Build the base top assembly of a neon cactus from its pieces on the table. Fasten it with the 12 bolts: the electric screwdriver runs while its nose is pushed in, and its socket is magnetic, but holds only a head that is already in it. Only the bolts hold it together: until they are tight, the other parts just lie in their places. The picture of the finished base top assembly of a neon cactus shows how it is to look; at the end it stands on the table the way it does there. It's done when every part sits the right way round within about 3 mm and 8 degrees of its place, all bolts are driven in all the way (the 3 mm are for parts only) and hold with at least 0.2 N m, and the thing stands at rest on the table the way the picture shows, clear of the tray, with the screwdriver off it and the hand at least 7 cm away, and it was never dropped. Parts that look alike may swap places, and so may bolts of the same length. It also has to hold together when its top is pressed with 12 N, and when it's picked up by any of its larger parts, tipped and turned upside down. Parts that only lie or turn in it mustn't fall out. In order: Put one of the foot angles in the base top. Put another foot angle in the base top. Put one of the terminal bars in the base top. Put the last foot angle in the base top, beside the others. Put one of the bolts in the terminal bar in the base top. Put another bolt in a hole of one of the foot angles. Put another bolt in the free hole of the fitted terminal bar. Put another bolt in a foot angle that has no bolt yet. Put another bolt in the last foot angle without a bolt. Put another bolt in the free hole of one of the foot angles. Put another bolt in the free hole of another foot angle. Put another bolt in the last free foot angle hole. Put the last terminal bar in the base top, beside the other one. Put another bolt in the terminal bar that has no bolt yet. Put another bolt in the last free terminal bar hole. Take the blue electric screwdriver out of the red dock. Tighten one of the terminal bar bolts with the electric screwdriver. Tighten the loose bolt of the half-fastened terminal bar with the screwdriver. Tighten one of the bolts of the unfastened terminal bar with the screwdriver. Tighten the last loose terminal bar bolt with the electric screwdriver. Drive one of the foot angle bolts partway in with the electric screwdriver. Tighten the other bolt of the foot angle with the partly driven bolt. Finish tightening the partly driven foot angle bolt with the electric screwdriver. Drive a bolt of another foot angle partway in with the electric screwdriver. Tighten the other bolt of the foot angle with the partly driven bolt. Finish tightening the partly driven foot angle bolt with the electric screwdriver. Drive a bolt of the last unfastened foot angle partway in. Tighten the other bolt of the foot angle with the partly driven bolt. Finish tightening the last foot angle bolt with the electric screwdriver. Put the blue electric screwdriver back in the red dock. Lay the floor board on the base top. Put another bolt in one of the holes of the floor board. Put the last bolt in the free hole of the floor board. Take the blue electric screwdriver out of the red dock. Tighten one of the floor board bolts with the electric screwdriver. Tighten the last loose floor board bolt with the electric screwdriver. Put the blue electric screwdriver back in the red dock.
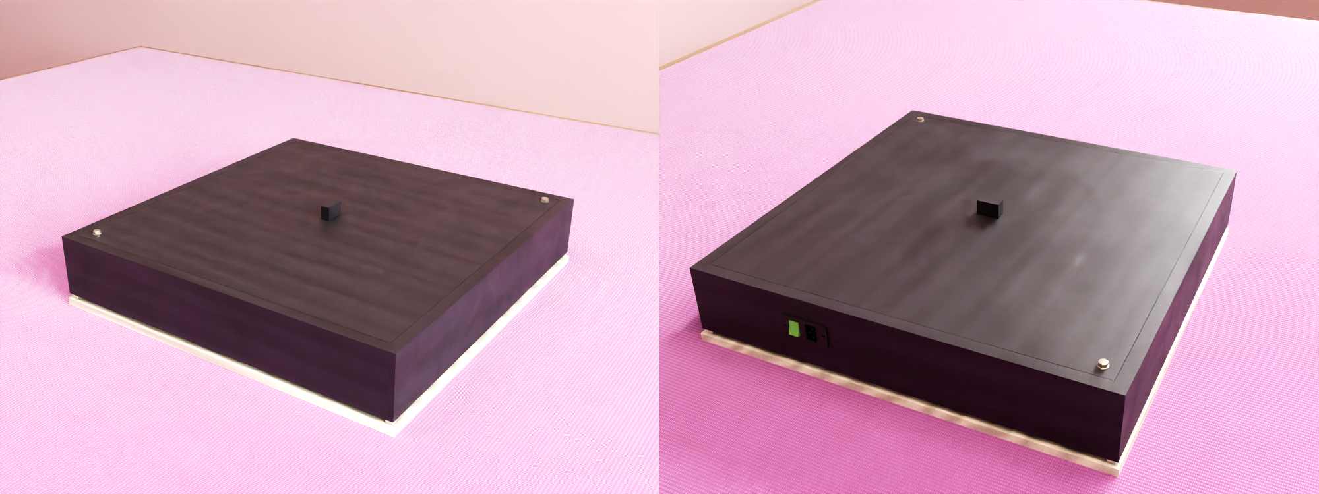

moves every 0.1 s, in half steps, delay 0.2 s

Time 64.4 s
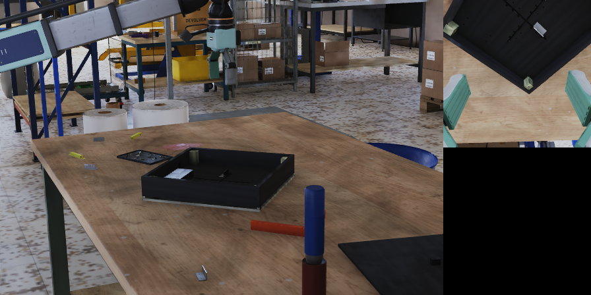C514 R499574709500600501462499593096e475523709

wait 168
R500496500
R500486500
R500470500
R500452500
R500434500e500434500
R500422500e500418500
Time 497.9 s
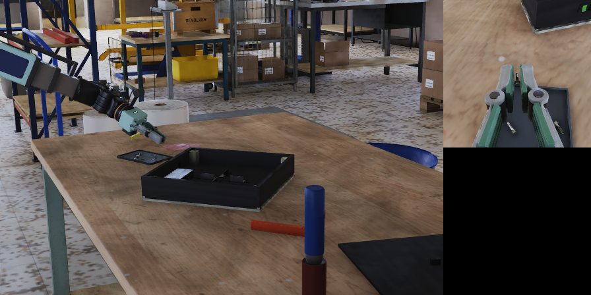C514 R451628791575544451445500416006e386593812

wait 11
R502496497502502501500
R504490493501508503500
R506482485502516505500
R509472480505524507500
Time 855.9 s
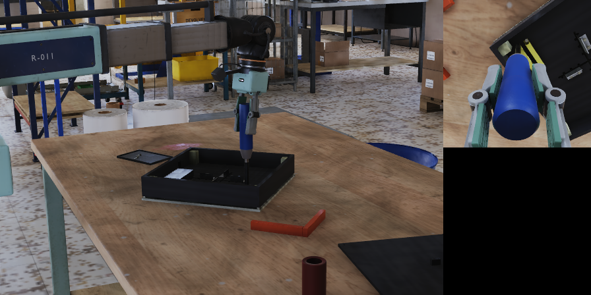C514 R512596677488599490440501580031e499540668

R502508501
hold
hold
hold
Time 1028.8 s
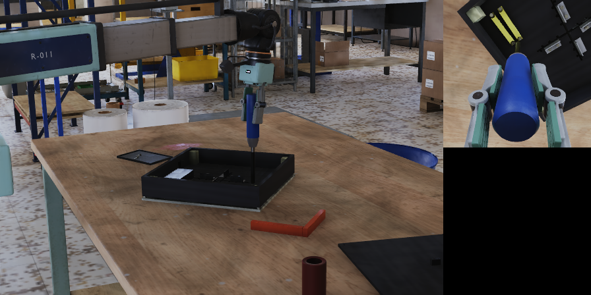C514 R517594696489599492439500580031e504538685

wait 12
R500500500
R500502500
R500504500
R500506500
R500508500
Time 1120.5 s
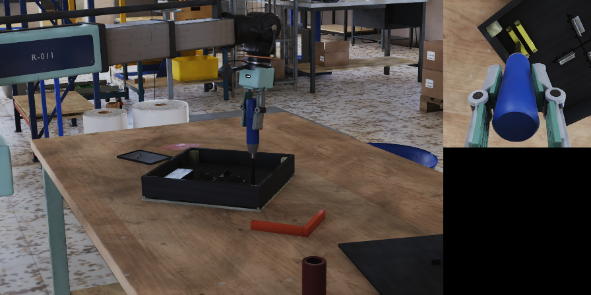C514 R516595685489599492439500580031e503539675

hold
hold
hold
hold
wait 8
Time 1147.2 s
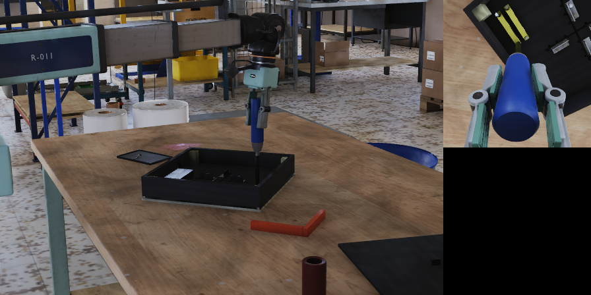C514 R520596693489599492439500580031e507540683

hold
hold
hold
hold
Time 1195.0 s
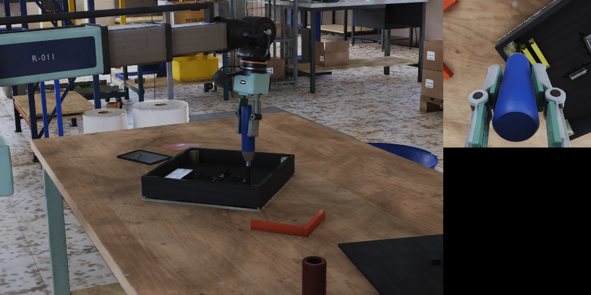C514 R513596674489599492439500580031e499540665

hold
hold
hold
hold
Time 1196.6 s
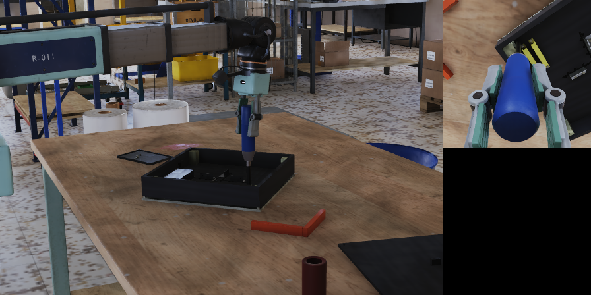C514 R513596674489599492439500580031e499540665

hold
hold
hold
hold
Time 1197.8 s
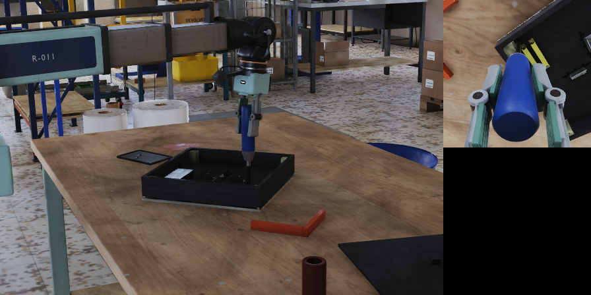C514 R513596674489599492439500580031e499540665

hold
hold
hold
hold
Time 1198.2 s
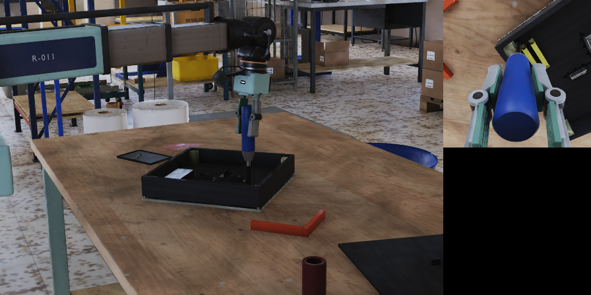C514 R513596674489599492439500580031e499540665

hold
hold
hold
hold
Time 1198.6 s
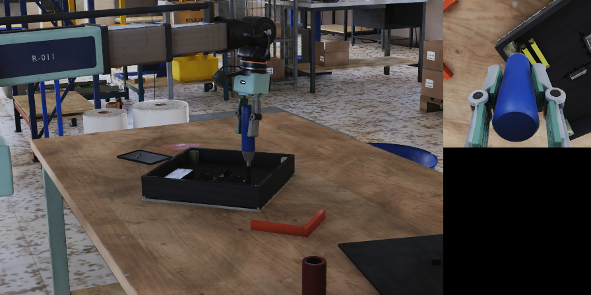C514 R513596674489599492439500580031e499540665

hold
hold
hold
R502498501
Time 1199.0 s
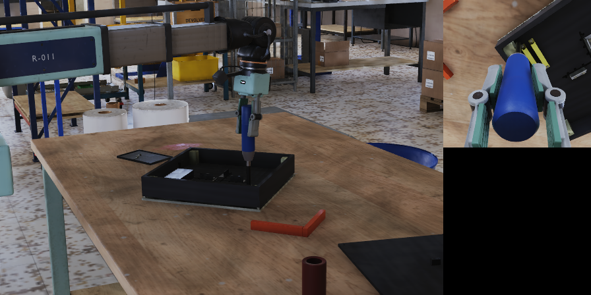C514 R513596674489599492439500580031e499540665

hold
hold
R502498501
hold
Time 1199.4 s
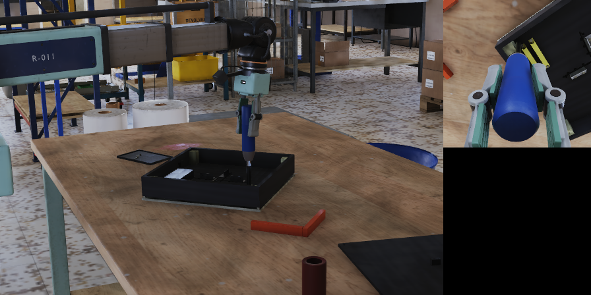C514 R513596674489599492439500580031e499540665

R501498503
hold
hold
R501498503
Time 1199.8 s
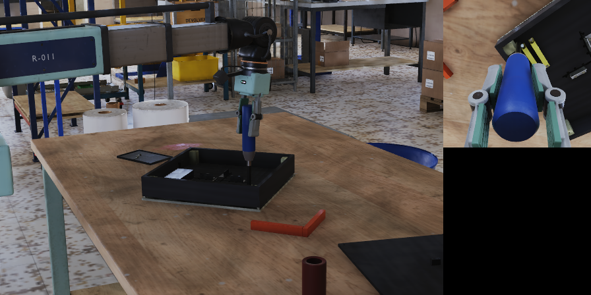C514 R514596674489599492439500580031e499540665

hold
hold
hold
hold
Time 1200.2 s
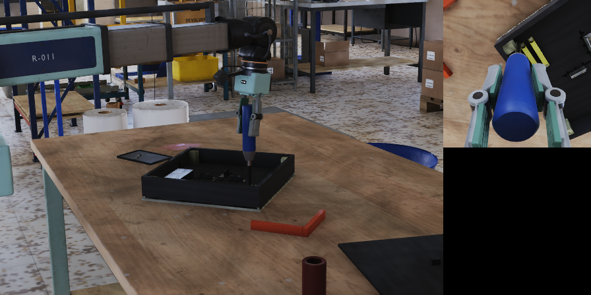C514 R514596675489599492439500580031e499540665

hold
hold
hold
hold
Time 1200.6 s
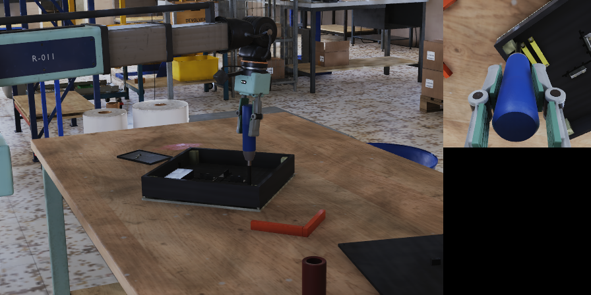C514 R514596675489599492439500580031e499540666

hold
hold
hold
hold
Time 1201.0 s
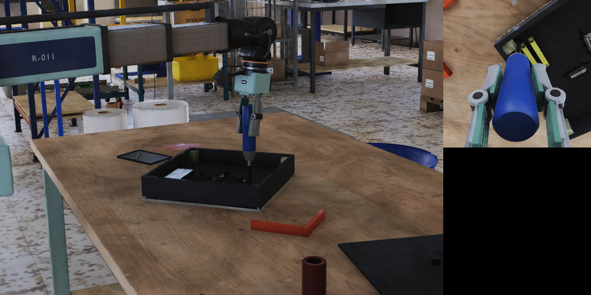C514 R514596675489599492439500580031e499540666

hold
hold
hold
hold
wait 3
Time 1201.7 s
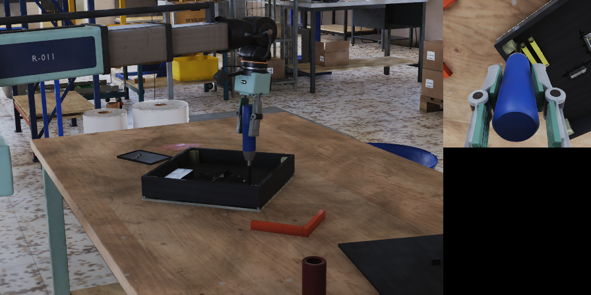C514 R514596675489599492439500580031e499540666

hold
hold
hold
hold
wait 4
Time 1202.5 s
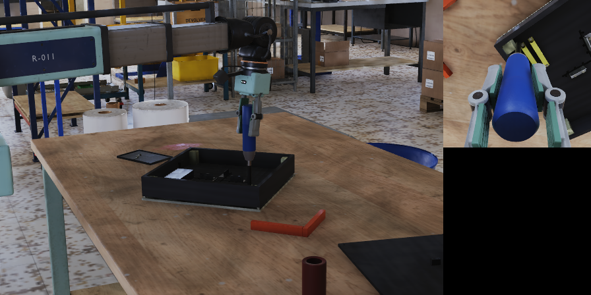C514 R514596675489599492439500580031e499540666

hold
hold
hold
hold
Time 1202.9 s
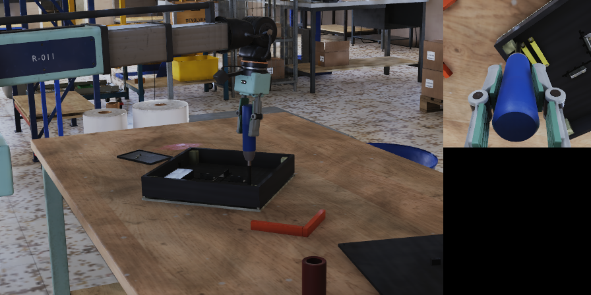C514 R514596675489599492439500580031e499540666

hold
hold
hold
hold
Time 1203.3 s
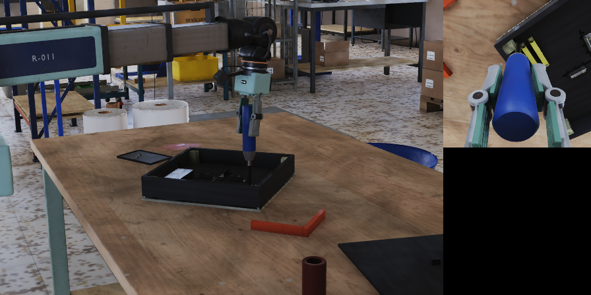C514 R514596675489599492439500580031e499540666

hold
hold
hold
hold
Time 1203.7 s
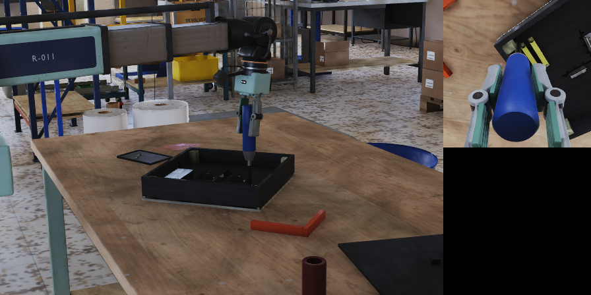C514 R514596675489599492439500580031e499540666

hold
hold
hold
hold
hold
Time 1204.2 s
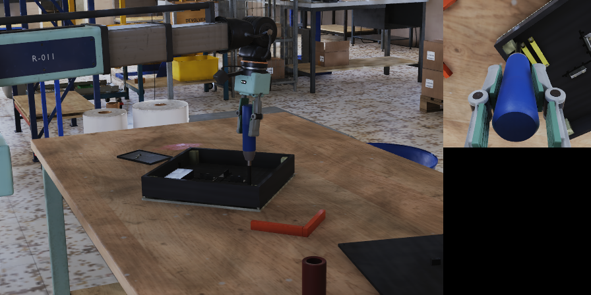C514 R514596675489599492439500580031e499540666

hold
hold
hold
hold
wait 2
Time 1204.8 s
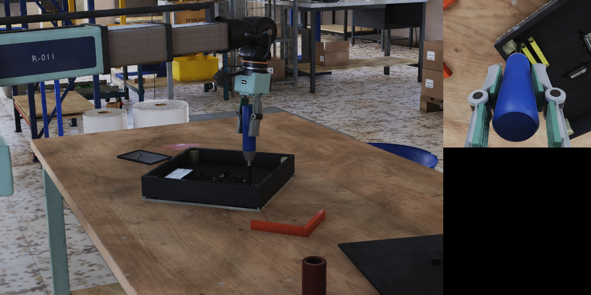C514 R514596675489599492439500580031e499540666

hold
hold
hold
hold
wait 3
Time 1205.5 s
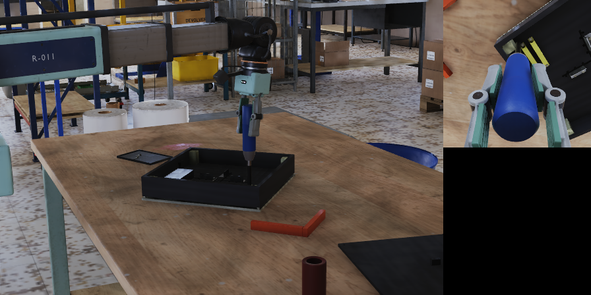C514 R514596675489599492439500580031e499540666

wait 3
R499498497
hold
R498496496
hold
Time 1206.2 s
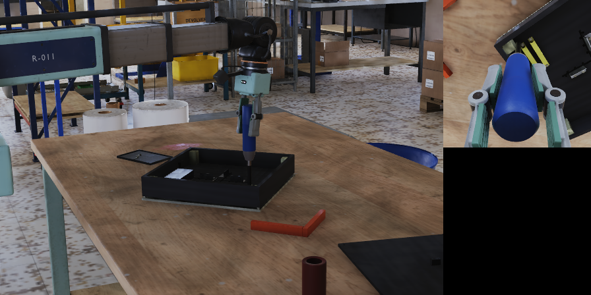C514 R514596675489599492439500580031e499540666

R499492497
R499488497
R501486498
R500484500
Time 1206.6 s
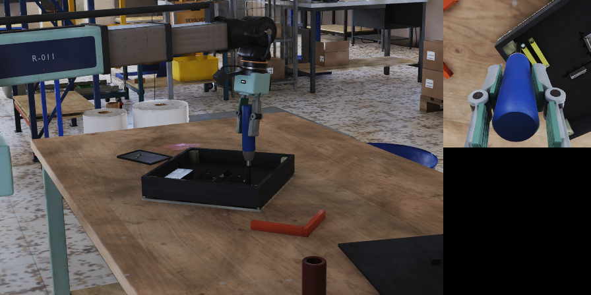C514 R513596674489599492439500580031e499540665

R500486500
hold
hold
R500496500
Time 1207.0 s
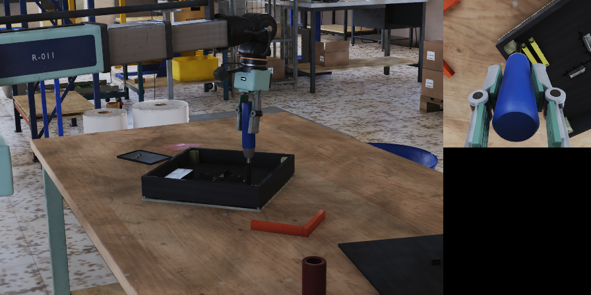C514 R513594674489599492439500580031e499538665

hold
hold
hold
hold
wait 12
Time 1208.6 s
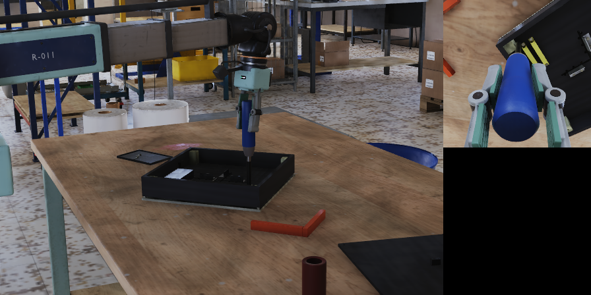C514 R513594674489599492439500580031e499538665

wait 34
R499498502
R499498506
R496498511
R497500514
R497500514
R497500510
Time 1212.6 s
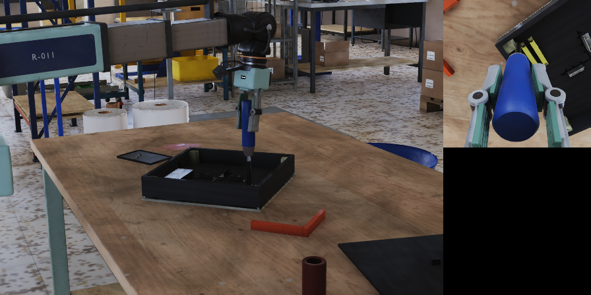C514 R513594675489599492439500580031e499538666

R498500508
hold
hold
R500498500
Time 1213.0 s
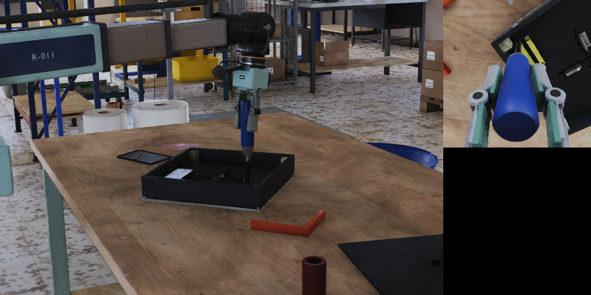C514 R513594676489599492439500580031e499538667

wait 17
R498498499
R497498498501500498500
hold
hold
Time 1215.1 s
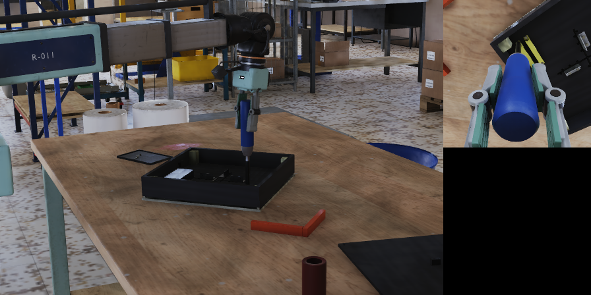C514 R513594677489599492439500580031e499538667

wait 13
R500500500
hold
R500502500
hold
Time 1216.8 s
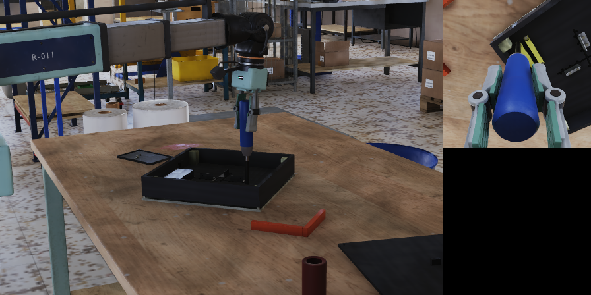C514 R512594676490599492439500580031e498538667

hold
R500500500
R500500500
R500502500
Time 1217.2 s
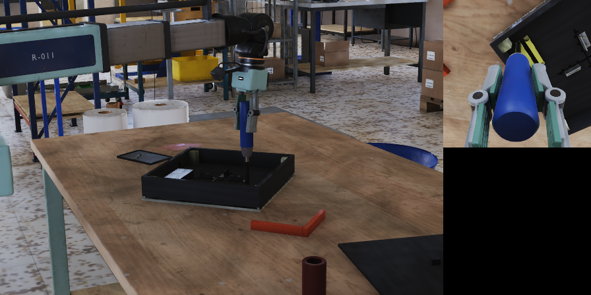C514 R512595676490599492439500580031e498539667

hold
hold
hold
hold
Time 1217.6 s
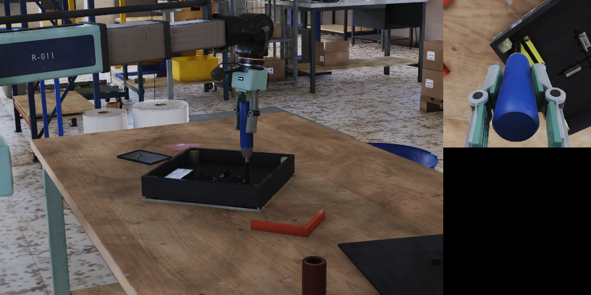C514 R512595676490599492439500580031e498539667

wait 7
R502500501
hold
hold
hold
hold
hold
